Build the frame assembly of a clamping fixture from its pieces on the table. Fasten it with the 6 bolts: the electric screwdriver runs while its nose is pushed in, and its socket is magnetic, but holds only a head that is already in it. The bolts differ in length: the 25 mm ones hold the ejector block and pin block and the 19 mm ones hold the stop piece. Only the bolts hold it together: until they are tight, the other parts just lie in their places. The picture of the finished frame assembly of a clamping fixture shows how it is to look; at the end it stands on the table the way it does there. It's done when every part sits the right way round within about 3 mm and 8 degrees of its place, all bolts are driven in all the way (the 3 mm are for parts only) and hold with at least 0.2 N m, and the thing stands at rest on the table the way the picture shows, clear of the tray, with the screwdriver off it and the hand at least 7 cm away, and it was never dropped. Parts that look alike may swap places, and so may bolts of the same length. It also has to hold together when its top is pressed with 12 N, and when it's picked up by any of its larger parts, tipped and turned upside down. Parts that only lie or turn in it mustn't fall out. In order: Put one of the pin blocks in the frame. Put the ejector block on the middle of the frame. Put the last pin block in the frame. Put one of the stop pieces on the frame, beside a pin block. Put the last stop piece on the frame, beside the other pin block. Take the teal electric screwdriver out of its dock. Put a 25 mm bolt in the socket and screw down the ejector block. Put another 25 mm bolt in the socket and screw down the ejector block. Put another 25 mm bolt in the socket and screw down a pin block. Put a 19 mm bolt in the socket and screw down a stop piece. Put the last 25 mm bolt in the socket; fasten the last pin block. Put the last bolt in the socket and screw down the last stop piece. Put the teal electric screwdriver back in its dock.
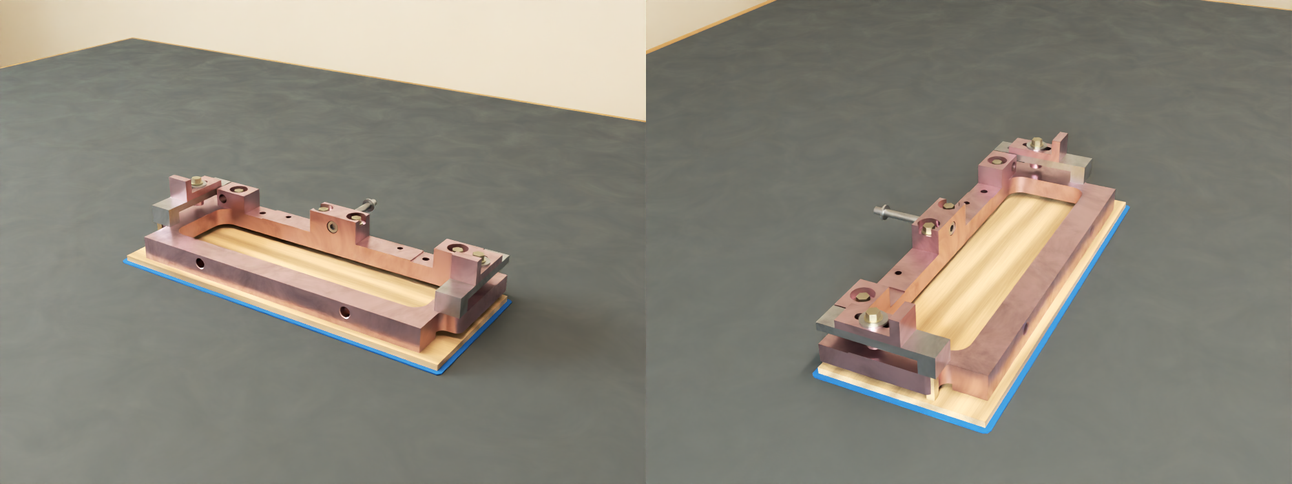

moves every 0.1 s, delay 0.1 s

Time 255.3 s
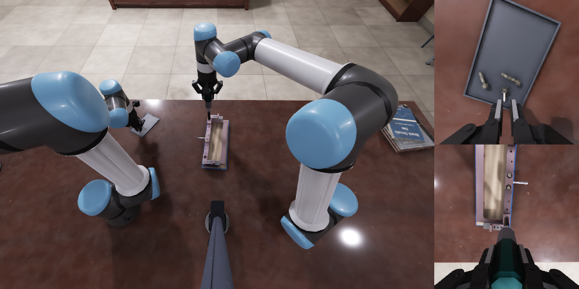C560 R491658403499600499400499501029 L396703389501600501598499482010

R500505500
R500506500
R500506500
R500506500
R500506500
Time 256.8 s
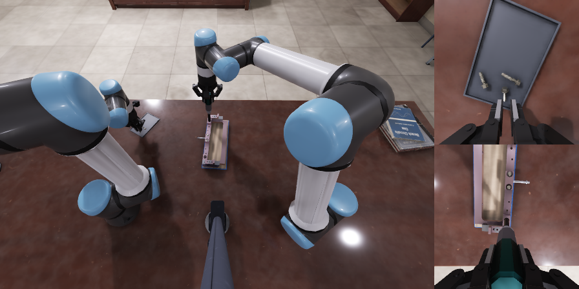C560 R491663403500600499400500501029 L396703390501600501598499482010

hold
hold
hold
hold
hold
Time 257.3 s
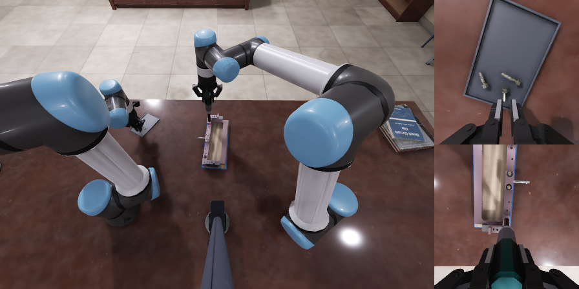C560 R491663403500600499400500501029 L396703390501600501598499482010

R501505500
hold
R500505500 L500502500
L500504500
R500505500 L499507499
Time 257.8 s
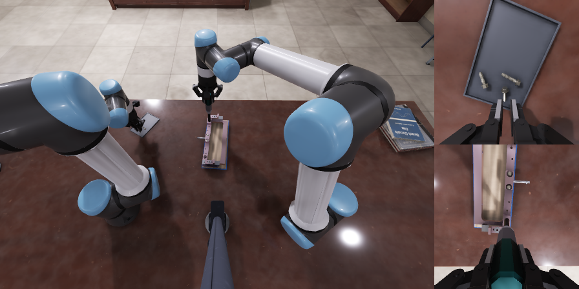C560 R491663403499600499400499501029 L396704390501600501598499482010

L499509499
R500506500 L499510499
L500510500
L500507500
L500504500
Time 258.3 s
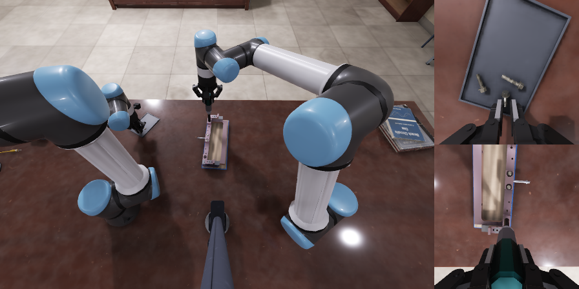C560 R491664403500600499400500501029 L396708389501600500598499482010

R501505499
R501506499 L500502500500500500490
hold
R500505500
hold
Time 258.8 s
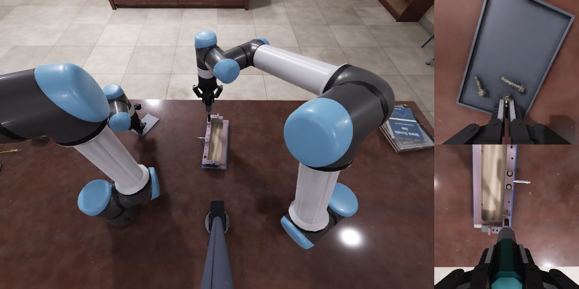C560 R491664403499600499400499501029 L396709389501600501598499482004

R500506500
hold
hold
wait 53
L500499500
R501504500 L499496500
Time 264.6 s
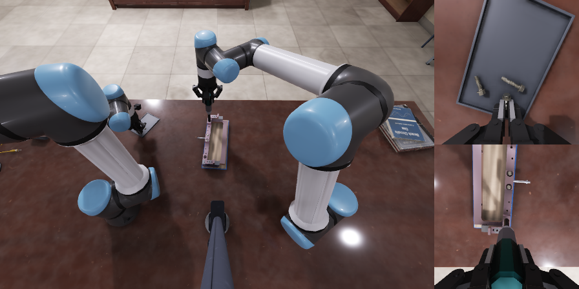C560 R491664403500600499400500501029 L396709389501600501598499482004

R501501500 L500492500500501500500
R501495500 L505486500500504498500
R501488500 L511482500500509495500
R499478502501501501500 L519482500500516490500
R496468504501501504500 L526483499501522486500
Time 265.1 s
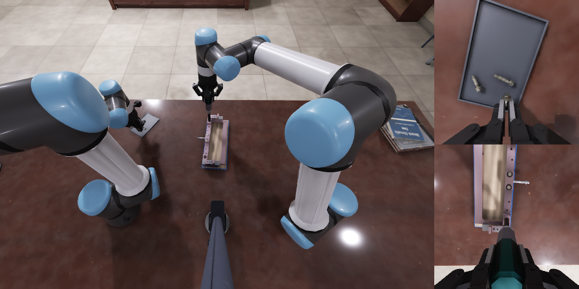C560 R491662403499600499400499501029 L398703389504600501597496475004

R490463504500501509500 L531483499503527483500
R484460501500500514500 L535484499505530481500
R479464492500500519500 L537486499507529480500
R476468483500500522500 L539485500509528479500
R476478475500500521500 L539484500511527479500
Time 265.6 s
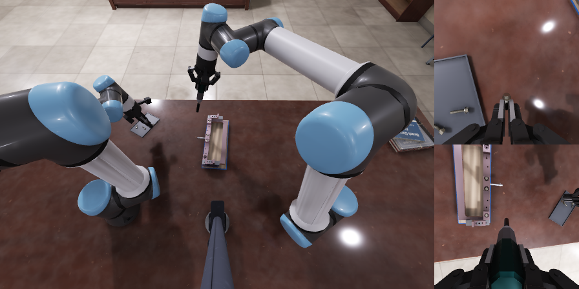C560 R485643403479598500402479502029 L415695389533594499569475432004

R477488471500499518500 L539484499513527479500
R482499474500499513500 L539484499516525479500
R486506481500499508500 L538485499518523479500
R491509490500500504500 L535486499518520481500
R494507497500500502500 L531487499516516483500
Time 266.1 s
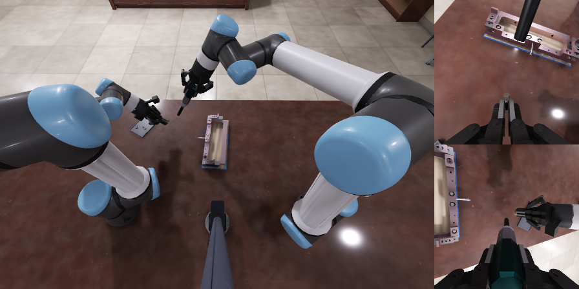C560 R473639390453588500412453501029 L438686388566575499516485402004

R497504500 L523490499513511487500
L514494499508507491500
L507497500504503495500
hold
hold
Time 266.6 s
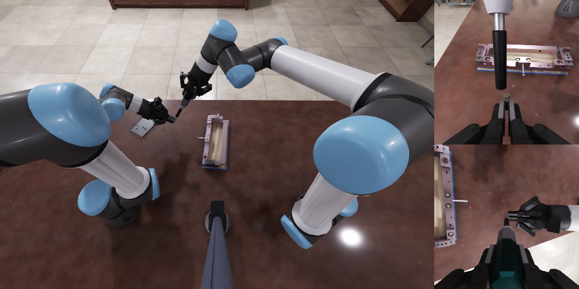C560 R472641390452588500412452501029 L447682388578563500500501400004

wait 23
R500499499
R499500497
R497502496
R496504496
R496505497
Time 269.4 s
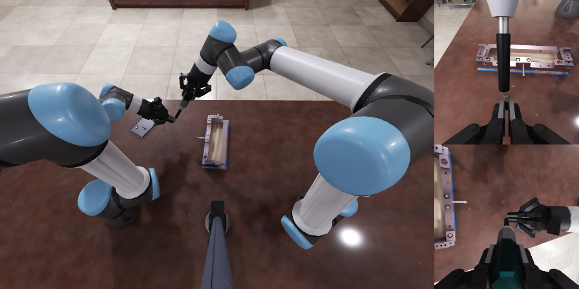C560 R471642388452588500412452501029 L447682388578563500500501400004

R497503498
R499501499
R500500500
hold
hold
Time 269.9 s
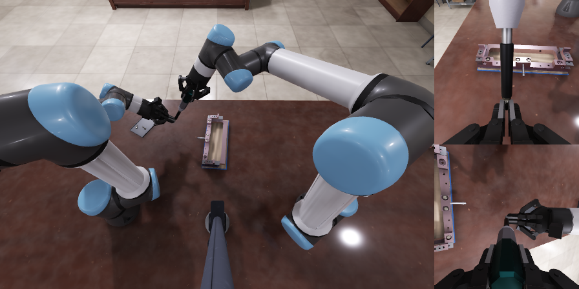C560 R470643388452588500412452501029 L446682388578563500500501400004

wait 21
R500499500
R499500500
R499501500
R499501500
R500501500
hold
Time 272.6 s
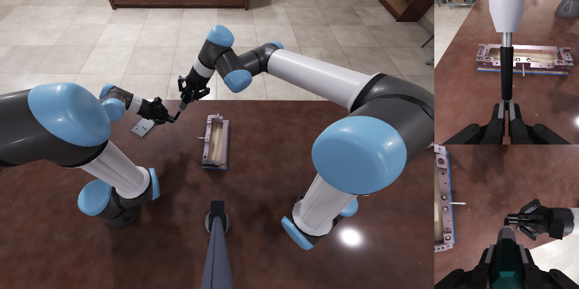C560 R470644388452588500412452501029 L446682388578563500500501400004

hold
hold
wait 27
L500500500500500500514
R500499500 L500500500500500500512
hold
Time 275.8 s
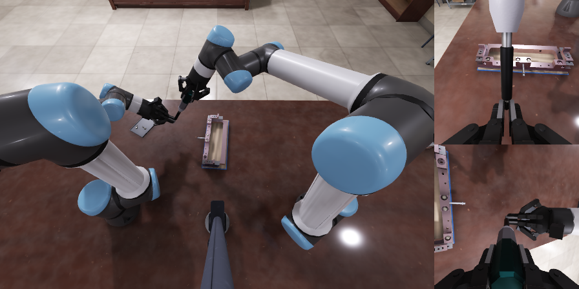C560 R470644388452588500412452501029 L446682388578563500500501400006

hold
hold
R500498500
R501497500 L499499500
R502496500 L497497500
R504495501500500500500 L491496501501501501500
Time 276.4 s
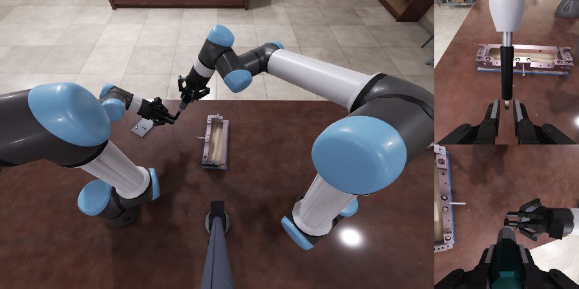C560 R470644388452588500412452501029 L446682388578563500500501400018

R508493503500500498500 L484496501502503504500
R515492509500501495500 L476500502503506508500
R523494515500501490500 L469505505506511513500
R530500522500501485500 L462512508508515519500
R534504529500501481500 L458518510509517524500
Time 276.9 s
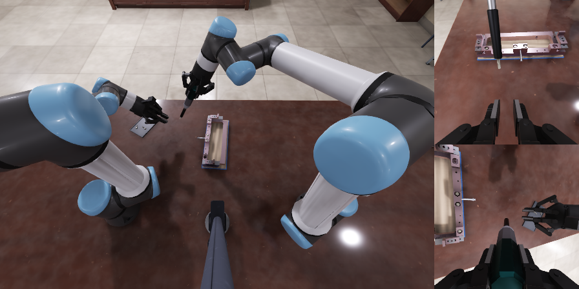C560 R475641390457590500410457502029 L438681389572569498493505400018

R537508533499500479500 L455522510510519527503
R535511531499499480500 L454523511510519527500
R530514526499499483500 L453524512509518528494
R521516519500499487500 L455524511508517527500
R512514511500499493500 L464522509506514523500
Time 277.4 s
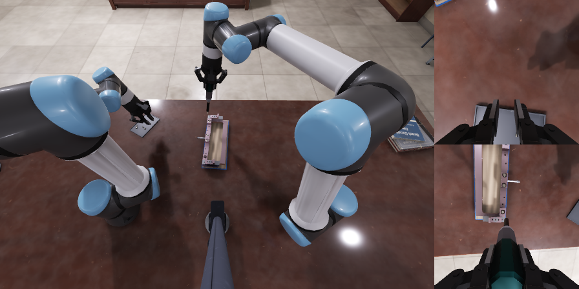C560 R495646407492600499400492502029 L412693395529596495454510412021

R506512504500500497500 L472521506505510519500
R502508501 L482518504504506513500
R500503500500500499500 L491515501502503507500
L497509500501501503500
L499504500
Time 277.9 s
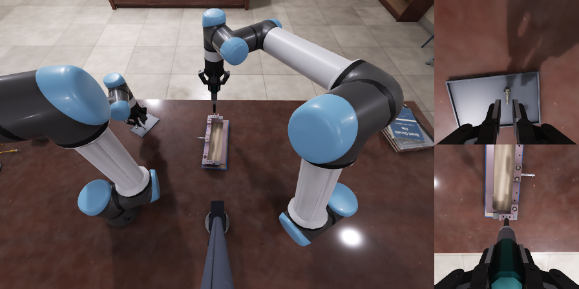C560 R498651410499600499400499501029 L399703398502600500439501421016

hold
hold
hold
hold
hold
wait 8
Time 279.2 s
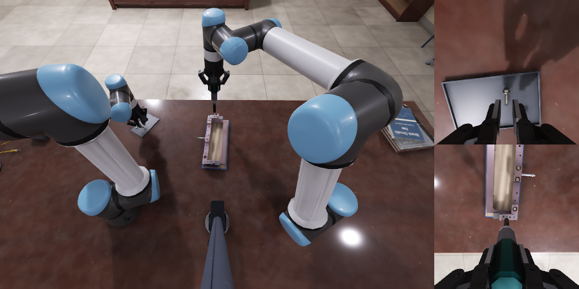C560 R498651410500600499400500501029 L399704398501600500439501421016

hold
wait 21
R500502500
R499504499
R499506499
R499506500
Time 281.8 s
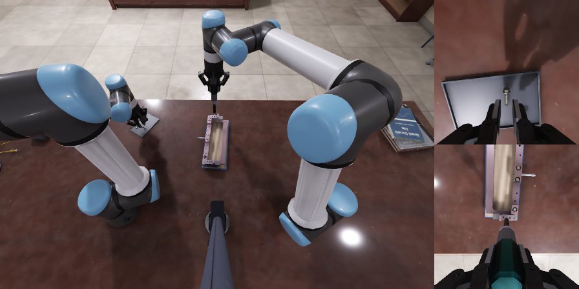C560 R498652409500600499400500501029 L399704398501600500439501421016

R500506501
R500505500
R500505500
R500506500
R500506500
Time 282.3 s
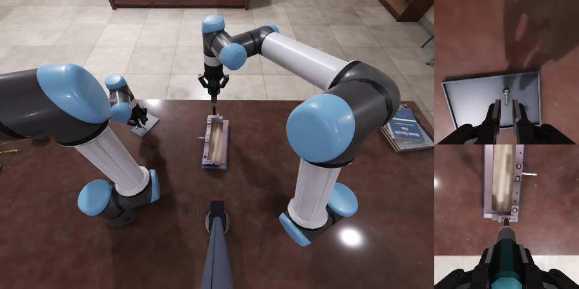C560 R498656410499600499400500501029 L399704398501600500439501421016

R500506500
R500506500
R500505500
R500506500
hold
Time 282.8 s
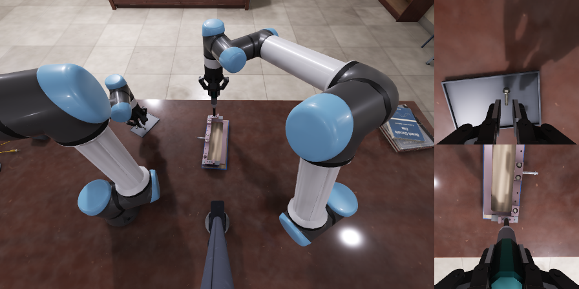C560 R498659410499600499400499501029 L399704398501600500439501421016

R500505500
hold
R500505500
hold
R500505500
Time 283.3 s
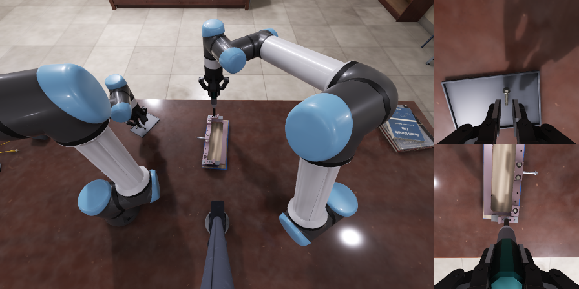C560 R498659410500600499400500501029 L399704398501600500439501421016

R500506500
hold
hold
hold
hold
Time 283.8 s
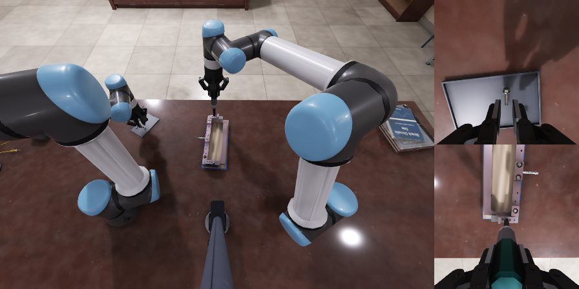C560 R498659410500600499400500501029 L399704398501600500439501421016

hold
hold
hold
hold
R500505500 L500501500
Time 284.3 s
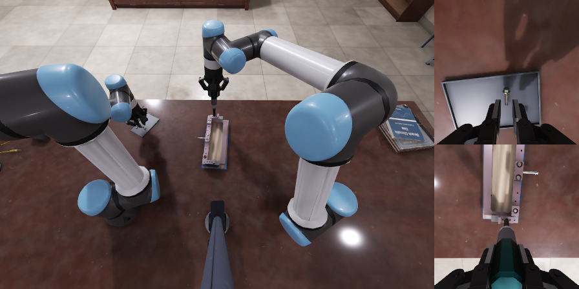C560 R498660410500600499400500501029 L399704398501600500439501421016

L500503500500501500500
R500505500 L500506500
R500505499 L500509500
L500509500
R501505500 L500509501500501500500
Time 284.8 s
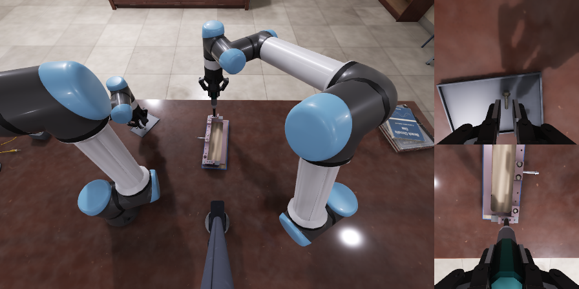C560 R498660410500600499400500501029 L399707398501600500438501422016

L500507501
R500506500 L500504500
hold
L499501500500500501484
hold
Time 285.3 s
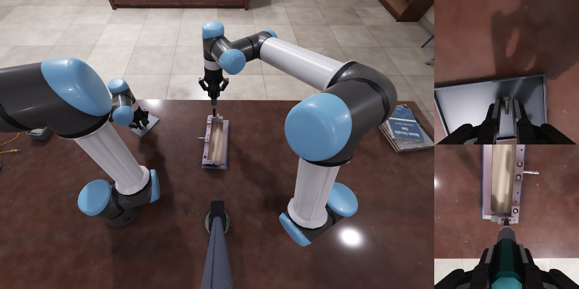C560 R498660410500600499400500501029 L398709398500600500437501422016

L500500500
R500506500
hold
hold
hold
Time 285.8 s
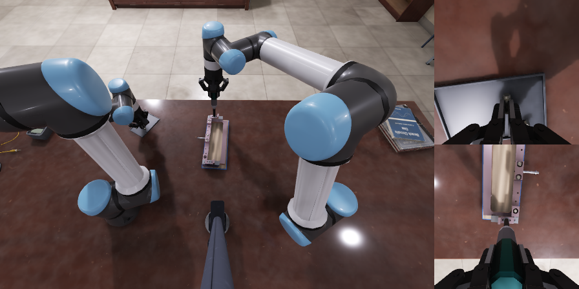C560 R498661410500600499400500501029 L398709398500600500437500422004

hold
R501506500
R501506500
hold
hold
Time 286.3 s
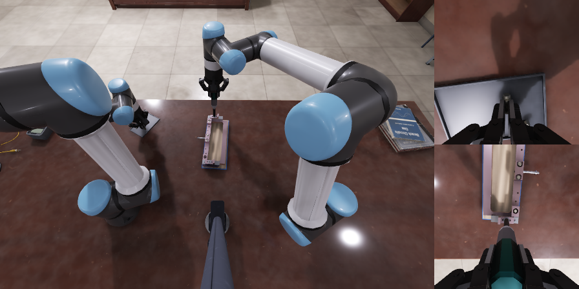C560 R498661410499600499400499501029 L398709398500600500437500422004

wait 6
R500504500 L500497500
R500502500 L501493500500500499500
R500497500 L506486499500498496500
R500490500 L513481497499495492500
R498482497501500501500 L526478496497492486500
R496472494501500503500 L538478494494489480500
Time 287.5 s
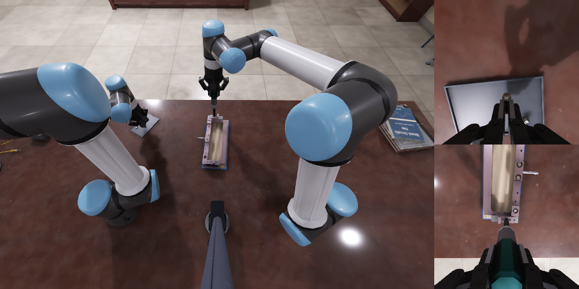C560 R498659410500600499400500501029 L401704397506600500440504420004

R489467489500501507500 L546478492492486475500
R482466486500501511500 L550479490491483472500
R476468480500500515500 L552479489490481471500
R471471475500500519500 L552478488489481471500
R469479471500500521500 L549478489489482472500
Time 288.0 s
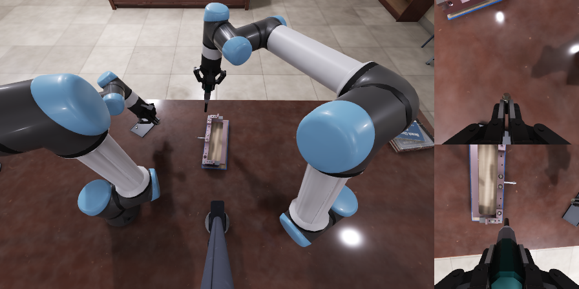C560 R490643403484599500401484502029 L425692393548588495468512406004

R469489472500500520500 L544480491489483475500
R472499476500499517500 L535484494491486480500
R477506483500499513500 L523489495494491486500
R484508491500499508500 L512494497497495492500
R490508496
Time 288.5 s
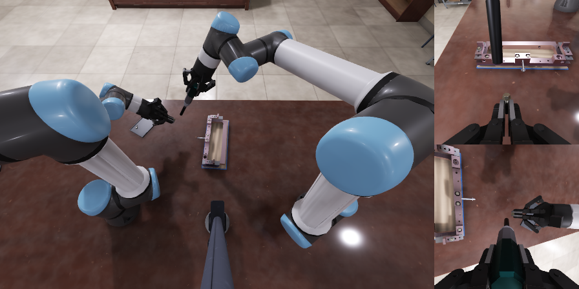C560 R475638390454589500411454501029 L446683388578563499498502400004

R496505499
R499502500
hold
hold
hold
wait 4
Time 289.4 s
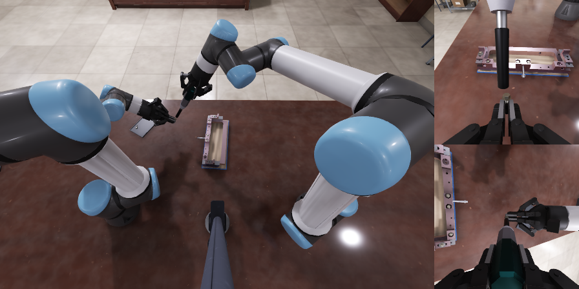C560 R472641389452588500412452501029 L447682388580560500499501400004

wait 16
R499501499
R498503498
R498504498
R497505498 L500499500
R497505498
R498503499
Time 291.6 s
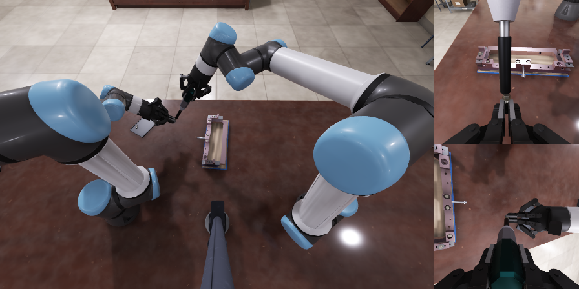C560 R471643388452588500412452501029 L447682388580560500499501400004

R499501500
hold
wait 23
R498500500
R497500500
hold
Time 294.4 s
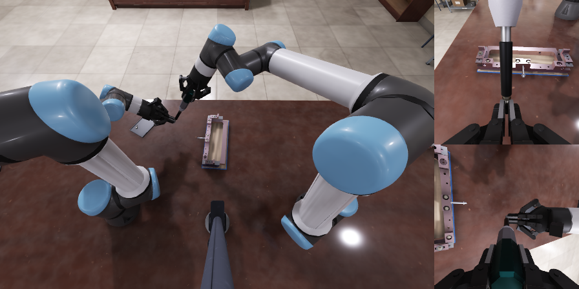C560 R471643388452588500412452501029 L447682388579561500499501400004

hold
R500501500
R500502500
R499504500
R498504500
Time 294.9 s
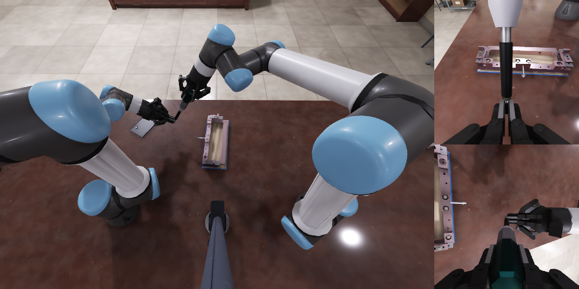C560 R471643388452588500412452500029 L447682388579561500499501400004

R497505500
hold
hold
L501499500500500499500
R500500500
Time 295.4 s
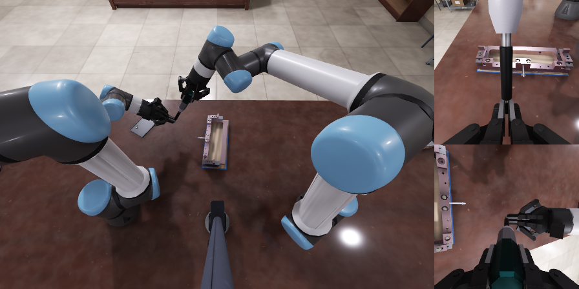C560 R470645388452588500412452500029 L447682388579561500499501400004

hold
R500500500
hold
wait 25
L501499500500500500514
L501499500500500500512
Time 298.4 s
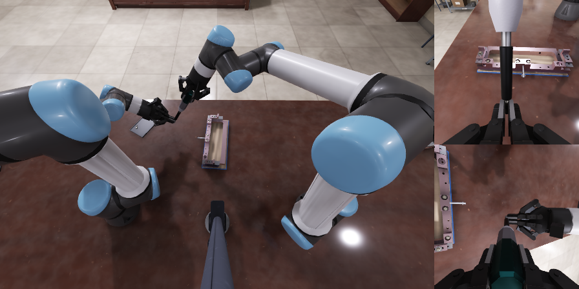C560 R470644388452588500412452500029 L447682388580560500499501400004

R500499500 L500500500
hold
hold
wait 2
R501498501 L498498500
R502497500 L495496500
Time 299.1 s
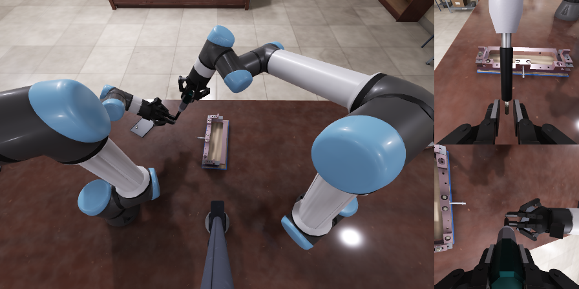C560 R470644388452588500412452501029 L447682388580560500499501400018

R503495498 L488494500502502501500
R506492495499500499500 L481494502505505503500
R510492486499500495500 L475498504510509508500
R513495476499501492500 L470503505515514512500
R515500465498501488500 L466509506519518515500
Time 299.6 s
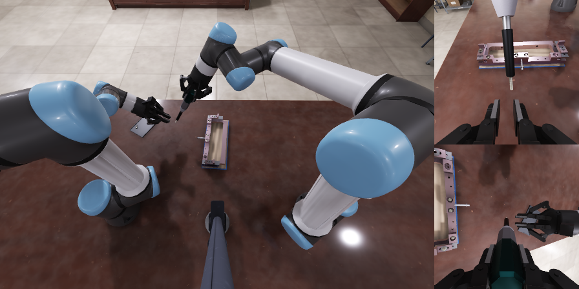C560 R473642385454589499411454501029 L439680389576565500492509401018

R517504459498500485500 L465513507521521517500
R518507454499500483500 L464514509521523519500
R519508453499500482500 L463513510521523521493
R517509455500499483500 L462513510520523522500
R514511459501499485500 L462514509519524522500
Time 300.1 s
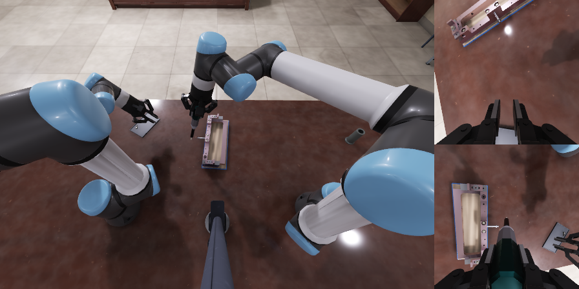C560 R482644364480598498402480503029 L420686393553585503450534420010

R511513468501499488500 L462514509516524523500
R508515477500499492500 L461515508515524524500
R504515487500500495500 L461515509513524525500
R501511494500500498500 L462517509512523525500
R500506499 L469517508509518522500
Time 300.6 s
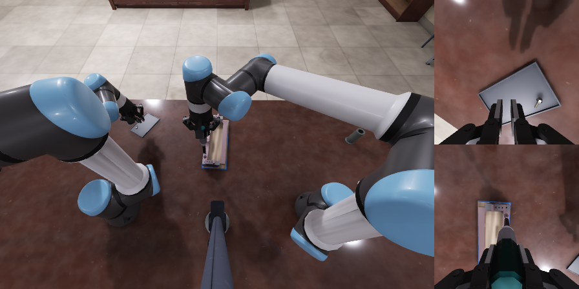C560 R487652348499600499400499501029 L400694398519597514410523462011

L476519506506513517500
L485517505504509511500
L493514502502504506500
L498507501502501503500
hold
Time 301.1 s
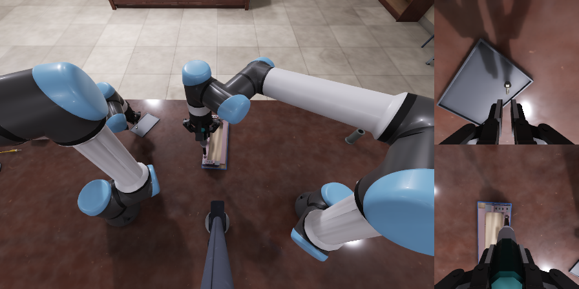C560 R487654348499600499400499501029 L389702400499598522401502485011

hold
hold
hold
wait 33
R500500499
R500503499
